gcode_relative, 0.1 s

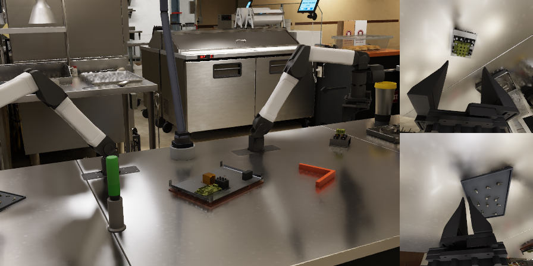R 139 -735 792, 10 7 -99, -59 80 0, 9. L 157 669 882, -7 9 -99, -65 75 11, 74. Camera 1538 -589 1307, -89 38 -26, 40 92 -2

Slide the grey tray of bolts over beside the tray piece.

T1 G91 G1 X0.1 Y-0.8 Z-0.8 A-0.2 B0.0 C0.0 S9.2
